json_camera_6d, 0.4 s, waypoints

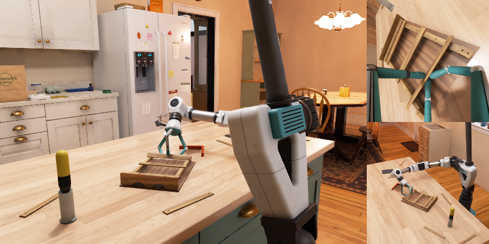R -70 177 1272, -14 88 -46, 19 48 86, 11, tips 0 -13 164, 10 6 164, -9 5 164. Base. Camera 446, -1 -98 -20
{"arm": {"position": [-0.070, 0.177, 1.272], "rotation": [-0.971, -0.034, 0.235, 0.191, 0.478, 0.858], "gripper": 0.011, "thumb": [0.000, -0.013, 0.164], "index": [0.010, 0.006, 0.164], "middle": [-0.009, 0.005, 0.164]}, "base": [0.000, 0.000, 0.000]}

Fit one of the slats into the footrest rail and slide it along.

{"arm": {"position": [-0.069, 0.177, 1.275], "rotation": [-0.972, -0.033, 0.234, 0.190, 0.478, 0.858], "gripper": 0.000, "thumb": [0.000, -0.008, 0.164], "index": [0.004, 0.003, 0.164], "middle": [-0.004, 0.003, 0.164]}, "base": [0.000, 0.000, 0.000]}
